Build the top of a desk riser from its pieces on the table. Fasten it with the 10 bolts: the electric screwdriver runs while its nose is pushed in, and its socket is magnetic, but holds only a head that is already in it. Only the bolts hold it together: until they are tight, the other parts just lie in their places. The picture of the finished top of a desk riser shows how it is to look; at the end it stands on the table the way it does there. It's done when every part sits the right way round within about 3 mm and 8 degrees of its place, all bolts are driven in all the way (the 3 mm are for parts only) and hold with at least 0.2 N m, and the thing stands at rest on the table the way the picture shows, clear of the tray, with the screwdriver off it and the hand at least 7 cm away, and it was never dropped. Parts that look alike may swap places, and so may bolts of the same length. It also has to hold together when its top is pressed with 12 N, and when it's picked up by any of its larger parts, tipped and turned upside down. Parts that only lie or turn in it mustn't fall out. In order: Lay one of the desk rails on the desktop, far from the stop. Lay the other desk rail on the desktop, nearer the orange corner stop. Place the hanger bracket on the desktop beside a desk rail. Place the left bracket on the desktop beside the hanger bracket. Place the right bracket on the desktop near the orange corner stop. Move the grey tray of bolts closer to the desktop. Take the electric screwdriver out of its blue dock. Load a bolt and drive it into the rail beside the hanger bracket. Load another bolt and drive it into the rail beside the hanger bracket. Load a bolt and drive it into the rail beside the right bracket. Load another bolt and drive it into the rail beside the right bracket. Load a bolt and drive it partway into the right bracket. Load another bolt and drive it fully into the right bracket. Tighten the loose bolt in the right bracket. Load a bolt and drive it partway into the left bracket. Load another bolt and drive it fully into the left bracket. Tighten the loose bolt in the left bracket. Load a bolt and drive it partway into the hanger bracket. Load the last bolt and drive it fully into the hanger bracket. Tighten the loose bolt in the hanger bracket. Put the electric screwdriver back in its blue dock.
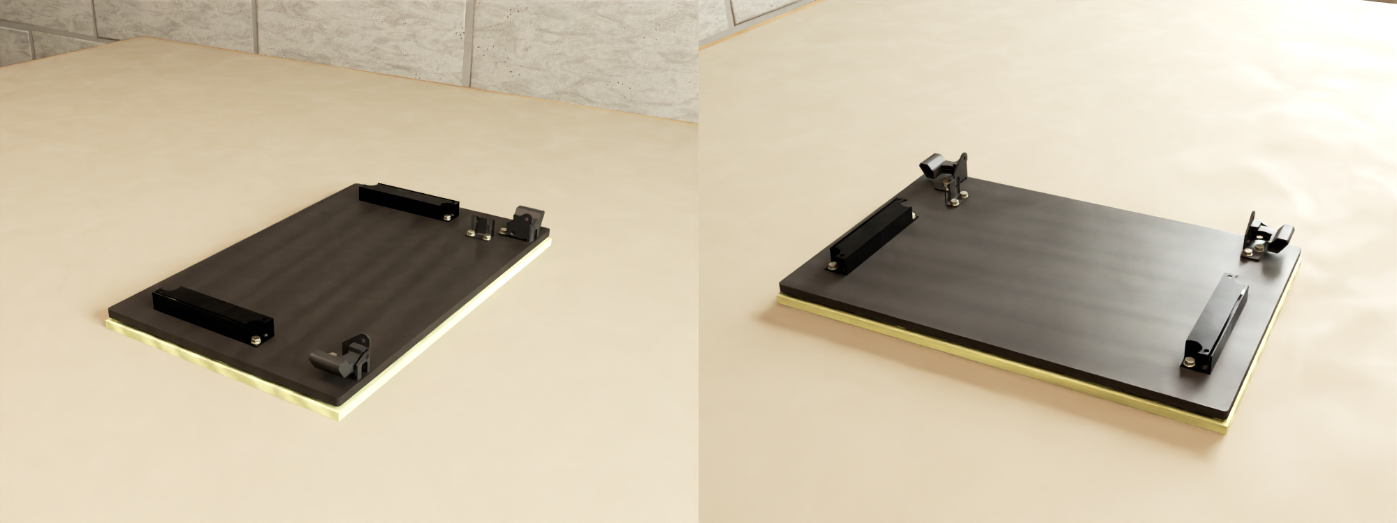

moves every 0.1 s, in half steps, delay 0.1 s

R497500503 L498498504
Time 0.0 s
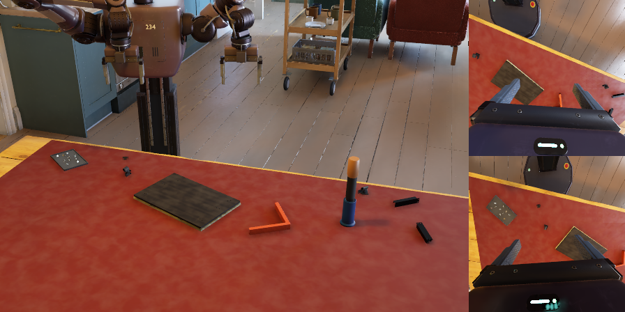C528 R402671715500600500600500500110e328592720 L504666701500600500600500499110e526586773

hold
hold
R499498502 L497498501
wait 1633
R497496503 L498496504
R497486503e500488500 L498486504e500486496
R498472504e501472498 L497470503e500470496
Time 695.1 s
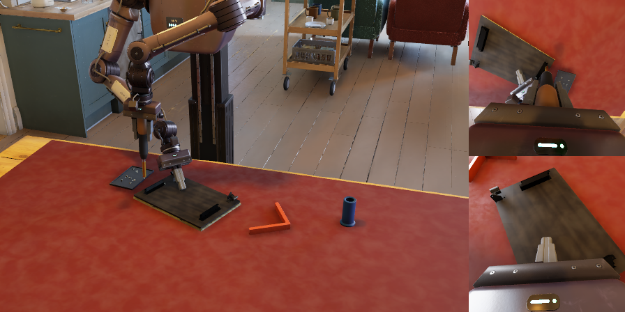C528 R454748661530576443412500453000e377671750 L423699658496600501403496525034e495596658

R501508503 L493522501498508495500
L499514502
R501508503502500501500 L504506502
hold
L502496501
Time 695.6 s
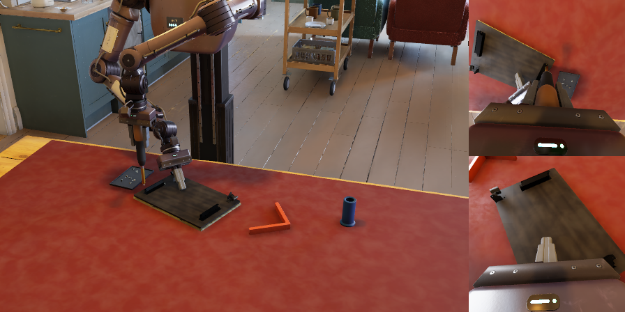C528 R454748661530576443411500453000e377671750 L421704658500600500405500530034e487599660

hold
hold
hold
hold
hold
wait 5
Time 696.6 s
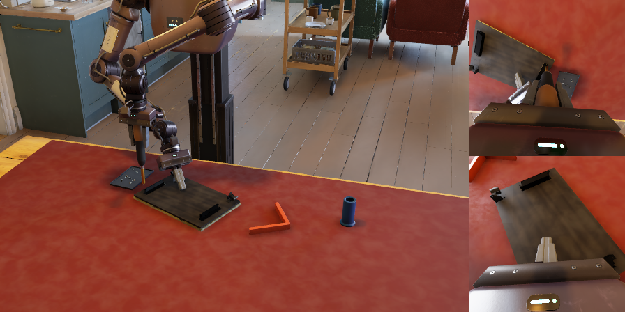C528 R454748661530576443411500453000e377671750 L421704658500600500405500530034e486599660

hold
hold
hold
hold
hold
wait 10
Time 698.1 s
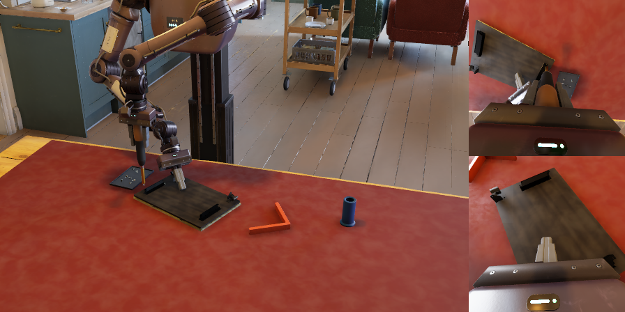C528 R454748661530576443411500453000e377671750 L421704658500600500405500530034e486599660

hold
hold
hold
hold
hold
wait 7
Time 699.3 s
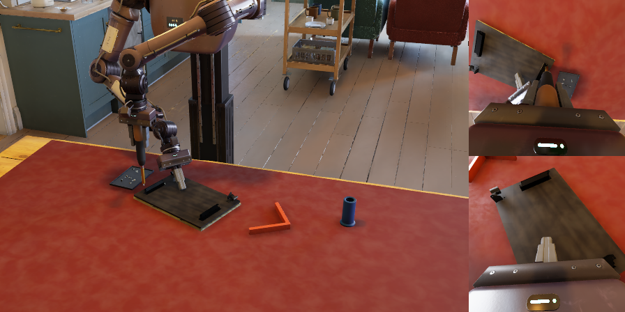C528 R454748661530576443411500453000e377671750 L421704658500600500405500530034e486599660

hold
hold
hold
hold
hold
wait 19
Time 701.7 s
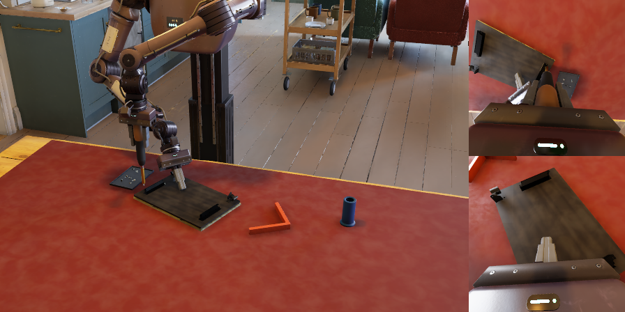C528 R454748661530576443411500453000e377671750 L421704658500600500405500530034e486599660

hold
hold
hold
hold
hold
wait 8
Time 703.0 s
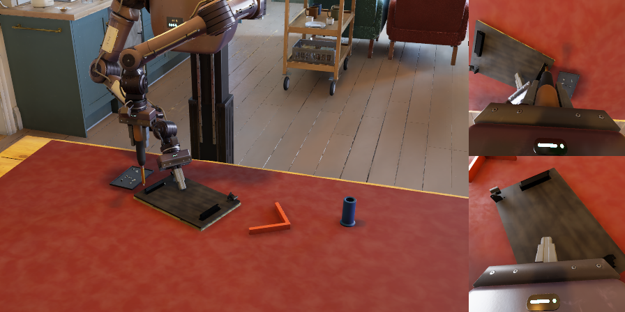C528 R454748661530576443411500453000e377671750 L421704658500600500405500530034e486599660

hold
hold
hold
hold
hold
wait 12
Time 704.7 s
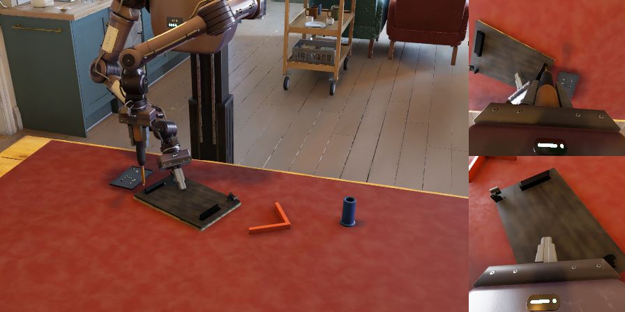C528 R454748661530576443411500453000e377671750 L421704658500600500405500530034e486599660

hold
hold
hold
hold
hold
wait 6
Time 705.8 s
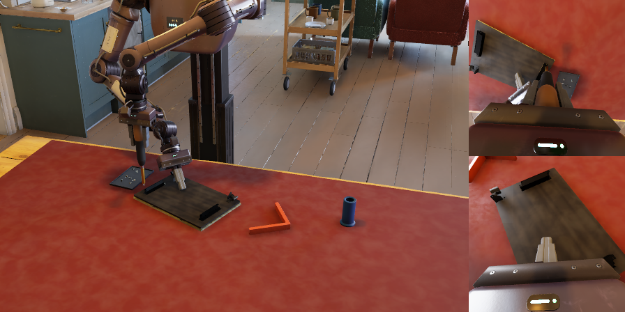C528 R454748661530576443411500453000e377671750 L421704658500600500405500530034e486599660

hold
L502500501
L502504501
L502510501
L502518501
L502522501
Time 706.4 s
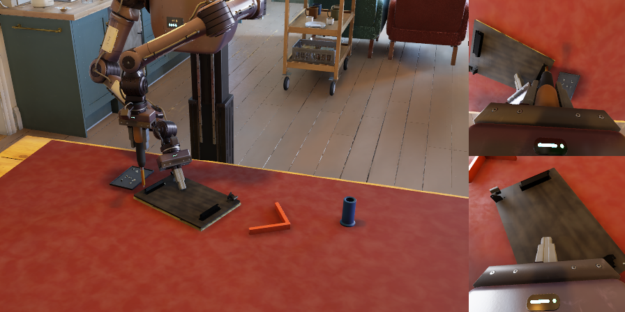C528 R454748661530576443411500453000e377671750 L421707658500600500405500530034e486600661

L502520501
L502514501
L502508501
L502502501
L504500502
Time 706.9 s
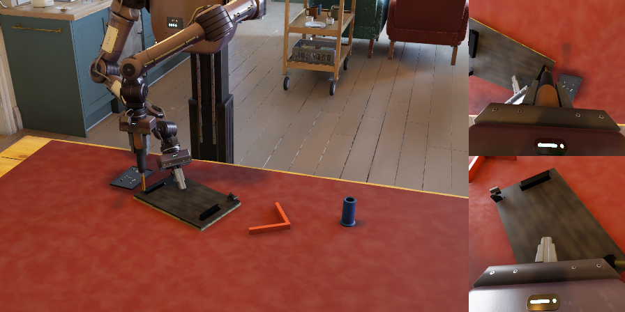C528 R454748661530576443411500453000e377671750 L421712658500600500405500530034e485604661

L504500502
hold
L504498500
hold
L506498501
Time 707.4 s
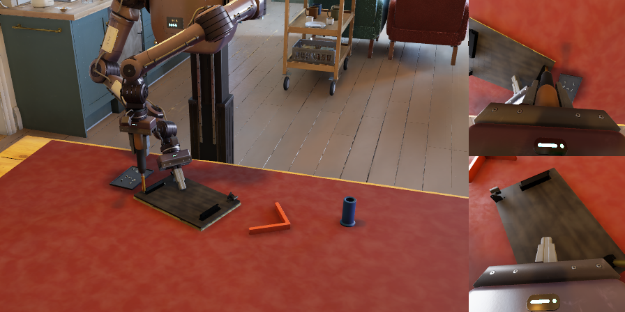C528 R454748661530576442411500453000e377671750 L421712658500600500405500530034e485604661

L506498502
L506498502
L504498502
hold
L502500501
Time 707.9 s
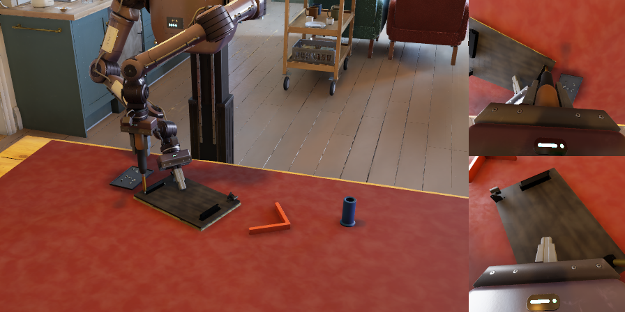C528 R454748661530576443411500453000e377671750 L422712658500600500405500530034e485604661

hold
L501498503
L501498503
hold
hold
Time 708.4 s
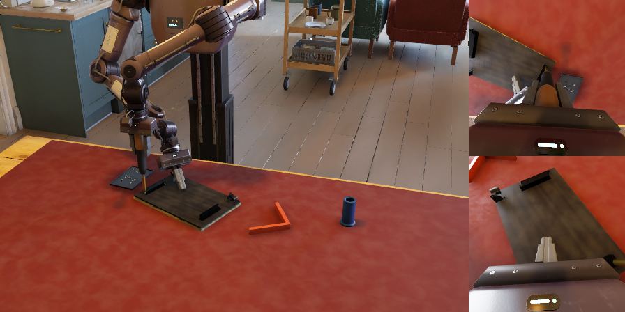C528 R454748661530576443411500453000e377671750 L421713658500600499405500530034e485604661

L502496501
hold
hold
hold
hold
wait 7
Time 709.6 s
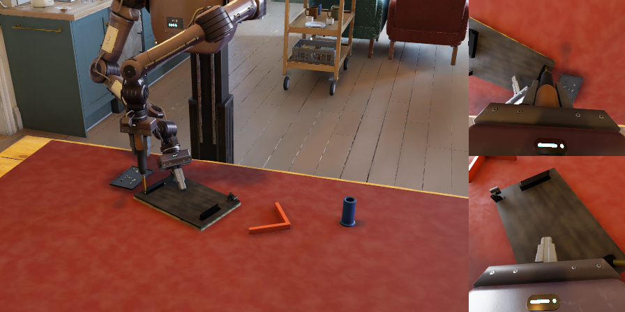C528 R454748661530576443411500453000e377671750 L421713658500600499405500530034e485605661

hold
hold
L502498501
hold
L502500501
hold
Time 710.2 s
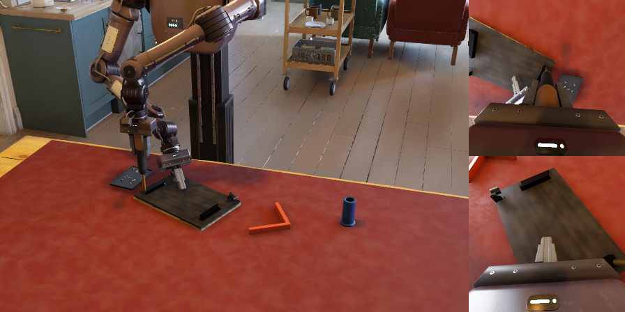C528 R454748661530576443411500453000e377671750 L421713658500600500405500530034e485605661

L504502502
hold
L502504501
hold
L501504503
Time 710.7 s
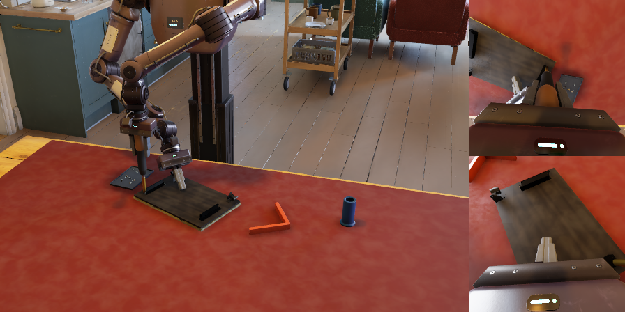C528 R454748661530576442411500454000e377671750 L421713658500600500405500530034e484605661

hold
L503504503
L503506503501500503500
hold
hold
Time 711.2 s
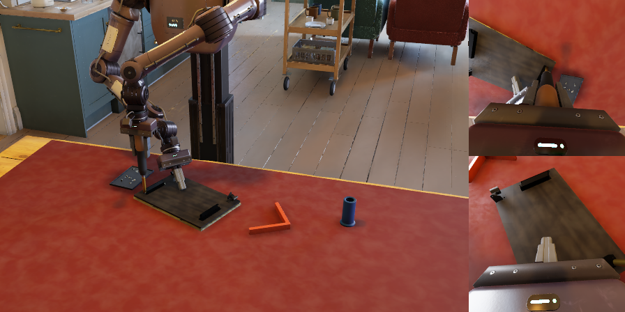C528 R454748661530576442411500454000e377671750 L421714658500600499405500530034e484605661

hold
L502506501
hold
hold
L501506503
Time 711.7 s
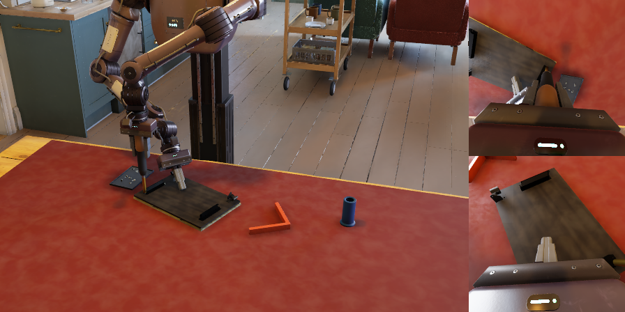C528 R454748661530576442411500454000e377671750 L421714658500600499405500530034e484605661

hold
hold
L501506503
hold
hold
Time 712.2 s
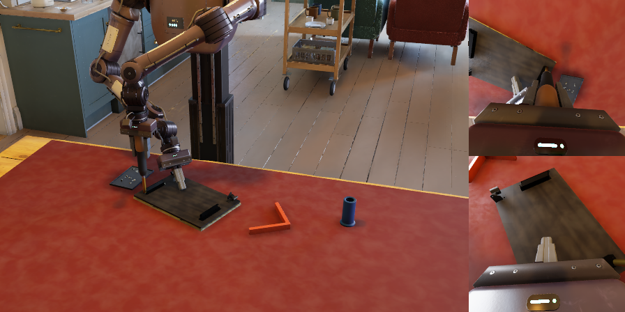C528 R454748661530576442411500454000e377671750 L421714658500600499405500530034e484606661

L501506503
L501508503
hold
hold
hold
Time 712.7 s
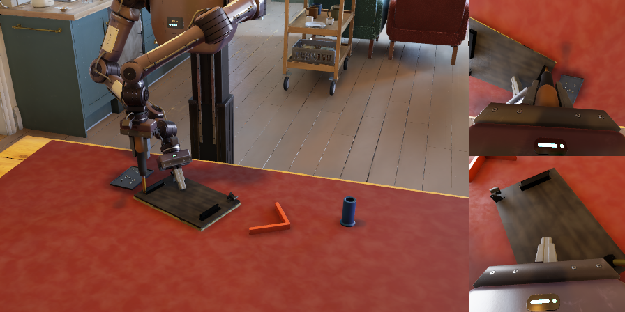C528 R454748661530576442411500454000e377671750 L421714658500600499405500530034e484606661

L501508503
hold
hold
L501508503
hold
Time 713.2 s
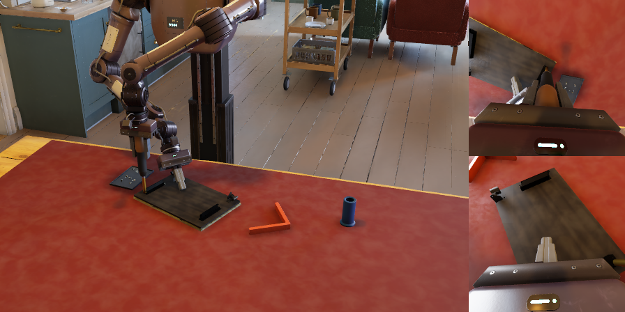C528 R454748661530576442411500454000e377671750 L421715658500600499405501530034e484606661

hold
L501508503
hold
hold
hold
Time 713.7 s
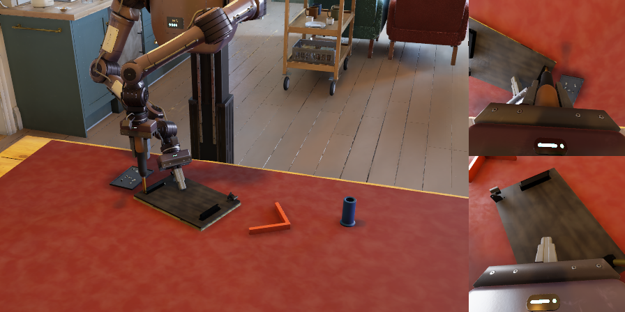C528 R454748661530576442411500454000e377671750 L421715658500600500405501530034e484606661

hold
hold
hold
hold
hold
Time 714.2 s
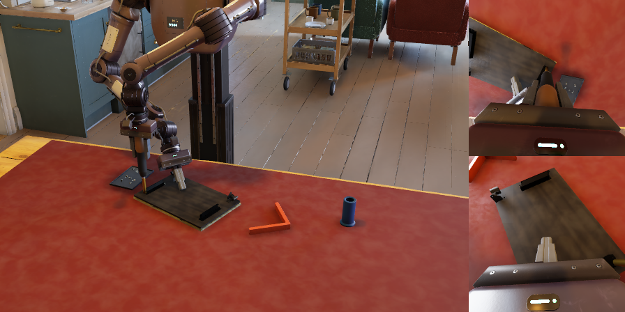C528 R454748661530576442411500454000e377671750 L421715658500600500404500529034e484606661

hold
hold
hold
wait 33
L501504503
L501500503
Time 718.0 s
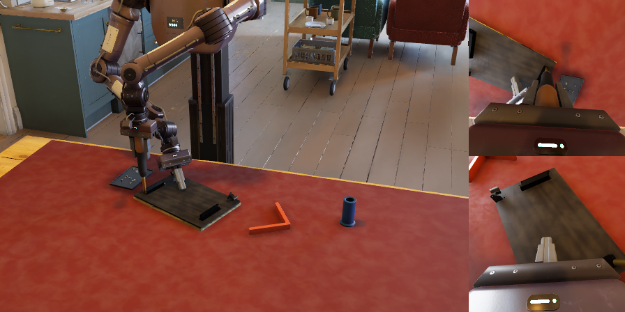C528 R454748661530576442411500454000e377671750 L421715658500600499405500530034e484606661

L501494503
L501486503
L502478501e503482499
Re506504501 L502460501501502503500
R501508503 L509452500500504504500e520470494
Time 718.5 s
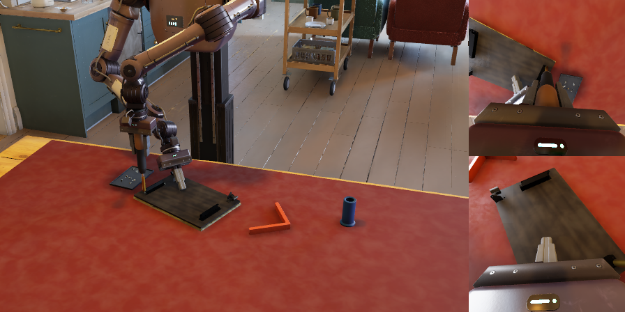C528 R454748661530576443412500453000e378670750 L421711658499600500405500530034e485604661

Re500510500 L520448498502512510500
L531440489504522517500e569456482
R503500503 L549446488503534523500
R503490503 L558442482502544531500
R500474504501498503500 L566446483502548536500
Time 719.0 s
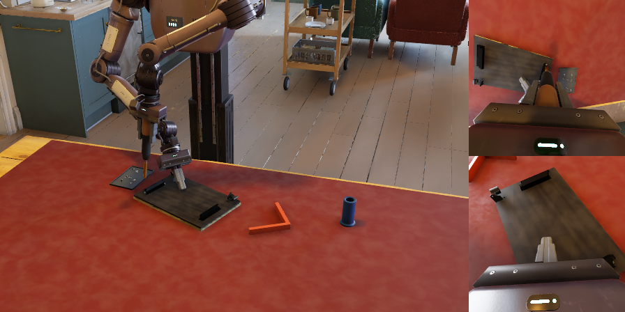C528 R454748661530577443412500453000e378671751 L429697655485599503414485549034e502593657

R493460506500494504514 L568446484499550539500
R477460512501486513508 L561452485495546537500
R459468519503476523500 L551456487494540534500
R442480527504462530500 L537468490495530526500
R428494534507450538500e451472487 L522480494495520515500
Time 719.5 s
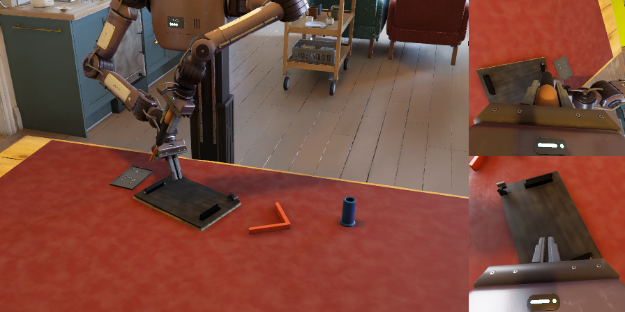C528 R448739665527581449420490441013e371667751 L445684651455589513451464579034e539589660

R418504539508444543500 L510488498497510507500e516496509
R416506542510440542500 L504492502
R417506547514436539500
R415506546515434537500
R414504543516434533500
